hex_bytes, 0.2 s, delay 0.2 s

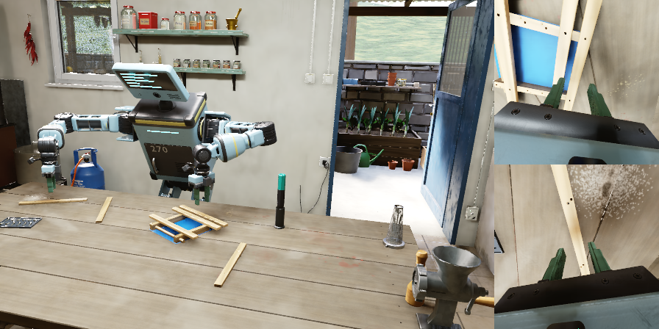R -917 616 1747, -1 100 0, -25 0 97, 44. L -179 591 1566, 0 100 0, 67 -1 74, 44. Base. Camera 691, 1 26 97, 100 -3 0

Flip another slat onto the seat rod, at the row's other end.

84B808869800800800AC880080080080080080099F800800800
